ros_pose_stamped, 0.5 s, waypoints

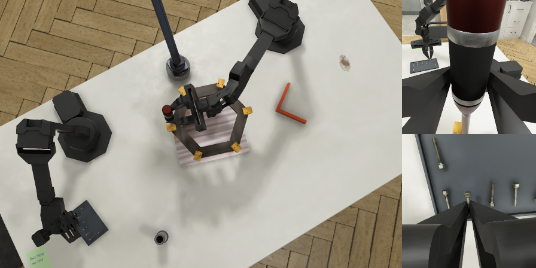R 343 -648 29, -1 0 -100, 99 11 -1, 2. L 241 -147 327, -23 -93 -28, -97 24 -1, 30. Camera 515 -192 1414, -16 10 -98, 50 87 0
right_pose: {position: {x: 0.3428, y: -0.6476, z: 0.0294}, orientation: {x: -0.666, y: -0.746, z: 0.001, w: 0.003}}
right_gripper: {position: 0.0020}
left_pose: {position: {x: 0.2411, y: -0.1469, z: 0.3267}, orientation: {x: 0.490, y: -0.631, z: 0.372, w: 0.473}}
left_gripper: {position: 0.0299}

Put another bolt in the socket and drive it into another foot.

right_pose: {position: {x: 0.3434, y: -0.6480, z: 0.0444}, orientation: {x: -0.669, y: -0.743, z: 0.001, w: 0.002}}
right_gripper: {position: 0.0000}
left_pose: {position: {x: 0.2406, y: -0.1471, z: 0.3271}, orientation: {x: 0.494, y: -0.631, z: 0.374, w: 0.467}}
left_gripper: {position: 0.0253}
